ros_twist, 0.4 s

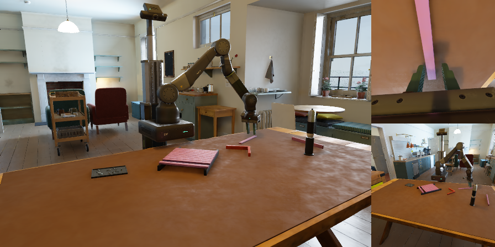R 262 511 41, -5 16 -99, -94 -34 -1, 32. Base. Camera 1447 -700 415, -84 50 -19, 51 86 -1

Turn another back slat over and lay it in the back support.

twist: {linear: {x: 0.022, y: -0.045, z: -0.008}, angular: {x: -0.05, y: -0.02, z: 0.00}}
gripper: {position: 0.035}
cmd_vel: {linear: {x: 0.000, y: 0.000}, angular: {z: 0.000}}
